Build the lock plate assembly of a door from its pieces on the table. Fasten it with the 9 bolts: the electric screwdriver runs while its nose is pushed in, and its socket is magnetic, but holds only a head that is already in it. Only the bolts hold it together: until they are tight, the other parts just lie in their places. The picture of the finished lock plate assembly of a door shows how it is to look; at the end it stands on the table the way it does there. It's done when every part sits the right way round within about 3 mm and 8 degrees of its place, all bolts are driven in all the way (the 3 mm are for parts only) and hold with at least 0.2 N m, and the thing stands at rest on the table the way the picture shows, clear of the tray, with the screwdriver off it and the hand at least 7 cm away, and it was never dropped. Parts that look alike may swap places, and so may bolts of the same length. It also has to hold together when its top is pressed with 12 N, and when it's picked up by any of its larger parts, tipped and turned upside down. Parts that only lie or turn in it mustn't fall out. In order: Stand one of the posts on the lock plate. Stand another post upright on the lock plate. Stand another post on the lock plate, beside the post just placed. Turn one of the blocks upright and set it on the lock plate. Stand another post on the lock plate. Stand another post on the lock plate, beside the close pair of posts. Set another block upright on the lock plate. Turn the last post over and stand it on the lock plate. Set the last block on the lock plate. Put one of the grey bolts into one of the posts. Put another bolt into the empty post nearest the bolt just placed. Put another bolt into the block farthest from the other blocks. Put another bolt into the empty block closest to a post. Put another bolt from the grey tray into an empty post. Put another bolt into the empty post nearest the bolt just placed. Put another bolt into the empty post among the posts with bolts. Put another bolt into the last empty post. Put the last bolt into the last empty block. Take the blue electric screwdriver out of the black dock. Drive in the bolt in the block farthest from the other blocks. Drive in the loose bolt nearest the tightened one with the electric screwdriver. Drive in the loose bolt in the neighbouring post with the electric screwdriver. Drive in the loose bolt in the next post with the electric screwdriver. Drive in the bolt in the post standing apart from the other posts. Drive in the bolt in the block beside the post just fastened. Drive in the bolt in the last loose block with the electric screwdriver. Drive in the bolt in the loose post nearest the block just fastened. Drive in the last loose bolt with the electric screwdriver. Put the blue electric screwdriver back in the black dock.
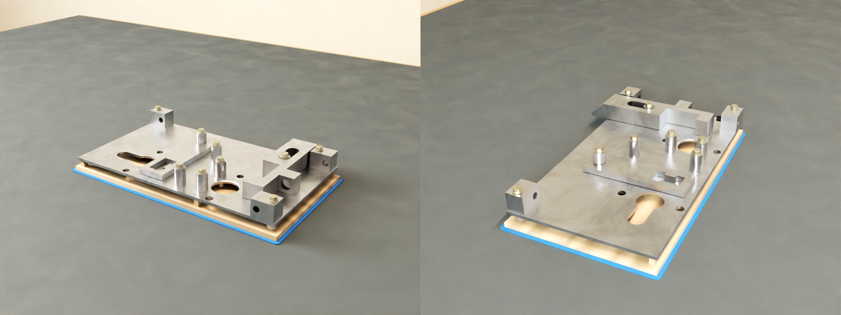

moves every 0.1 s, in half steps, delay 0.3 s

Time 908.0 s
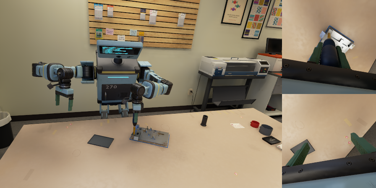C522 R386629484491598485414500550110e327586535 L500647489499600499490501600034e553604544

L500510500
hold
L500510500
hold
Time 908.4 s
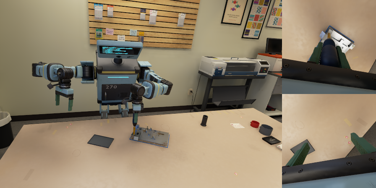C522 R386629484491598485414500550110e327586535 L500647489499600499490501600034e553604544

hold
Le497516499
hold
L500512500
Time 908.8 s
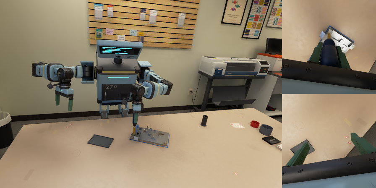C522 R386629484491598485414500550110e327586535 L500647489499600499490501600034e553605544

hold
hold
L500510500
L500512500
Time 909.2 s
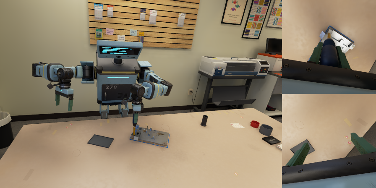C522 R386629484491598485414500550110e327586535 L500648489499600499490501600034e553606544

hold
L500512500
hold
hold
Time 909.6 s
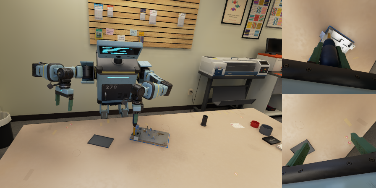C522 R386629484491598485414500550110e327586535 L500648489499600499490501600034e553606544

L500512500
hold
hold
hold
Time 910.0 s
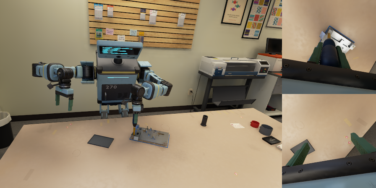C522 R386629484491598485414500550110e327586535 L500648489499600499490501600034e553607544

L500512500
hold
hold
L500512500
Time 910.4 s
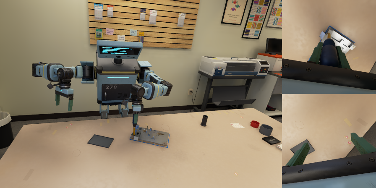C522 R386629484491598485414500550110e327586535 L500648489499600499490501600034e553607544

hold
hold
hold
hold
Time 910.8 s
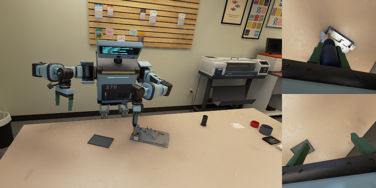C522 R386629484491598485414500550110e327586535 L500649489499600499489501599034e553607544

hold
L500514500
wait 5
Le494524502
hold
hold
L500512500500500500500
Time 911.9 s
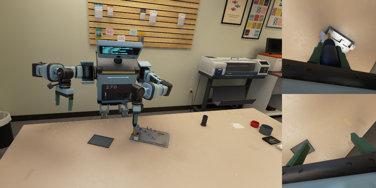C522 R386629484491598485414500550110e327586535 L500649489499600499490501600034e553607544

L500508500
L500496500
L500480506500502500500e506482500
L499464515500504500500e513464501
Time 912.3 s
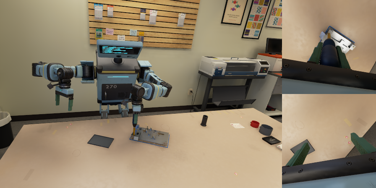C522 R386629484491598485414500550110e327585535 L500649489499600499490501600034e552609545

L502450540502512499500e528450511
L506454566500522500500e543454524
L509470586500530500500e556460535
L511484596503532501500e557468538
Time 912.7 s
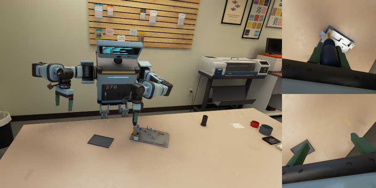C522 R386630484491598485414500550110e327586535 L500645490500600499492501600034e553605545

L509496593503530501500
L508500578500526500500
L507508559502518499500
L506512534
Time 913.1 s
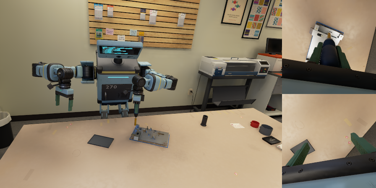C522 R386630484491598485414500550110e327586535 L502638507499600499511501599034e564597551

L504510516
L502504506500502500500
hold
hold
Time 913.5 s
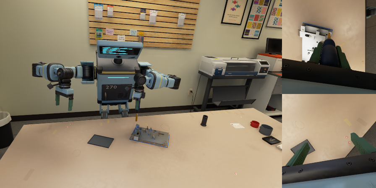C522 R386629484491598485414500550110e327586535 L503640520499600499524501597034e570598556

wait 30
L504498499
L507498495
L507500495
L502504499
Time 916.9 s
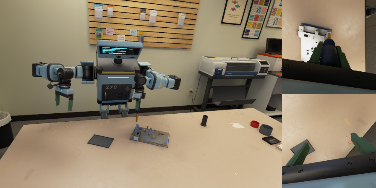C522 R386630484491598485414500550110e327586535 L504640520499600500525501597034e571598557

L501506502
L499506503
L500506500
L501508497
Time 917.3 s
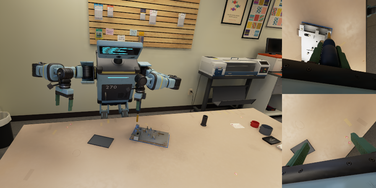C522 R386630484491598485414500550110e327586535 L505641520499600499525501597034e571598557

L501508497
L502506499
L501504502
L501502502
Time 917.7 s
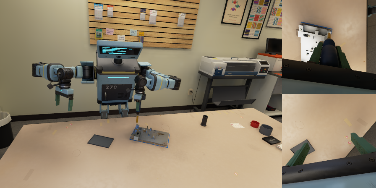C522 R386630484491598485414500550110e327586535 L505643520499600500525501597034e571599557

L500502500
hold
hold
hold
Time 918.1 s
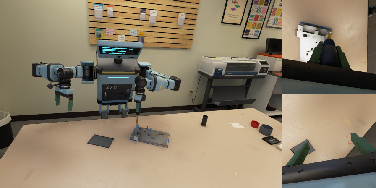C522 R386630484491598485414500550110e327586535 L505644520499600499525501597034e572600558

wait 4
L500500500
L502502499
L500504500
L500504500
hold
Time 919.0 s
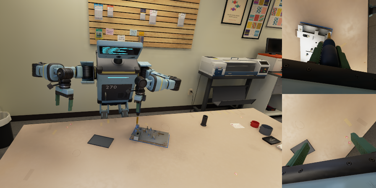C522 R386630484491598485414500550110e327586535 L505645520499600499525501597034e572600558

L500498500
hold
hold
hold
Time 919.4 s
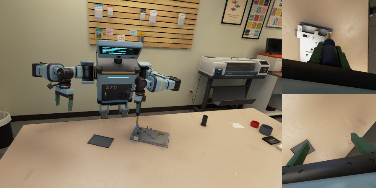C522 R386630484491598485414500550110e327586535 L505645519499600500525501597034e572601558

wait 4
L498496501
L499494503
hold
L500500500
hold
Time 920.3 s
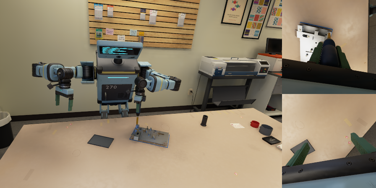C522 R386630484491598485414500550110e327586535 L505645520499600500525501597034e572601558

hold
L498502501
hold
L500502500
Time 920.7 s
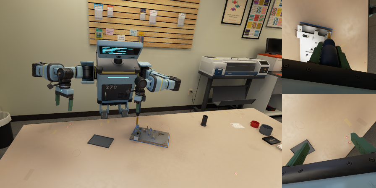C522 R386630484491598485414500550110e327586535 L505645520499600500525501597034e572601558

L501502497
hold
L500500500
hold
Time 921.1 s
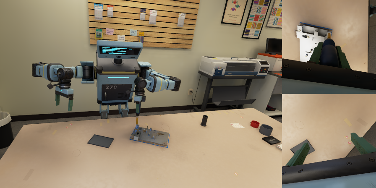C522 R386630484491598485414500550110e327586535 L505646520499600500525501597034e572601557

hold
hold
L500500500
L500504500
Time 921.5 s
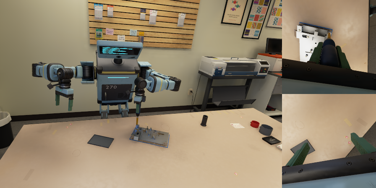C522 R386629484491598485414500550110e327586535 L505646520500600500525500597034e572601557

L500508500
L499510498
hold
L500508500
L500510500
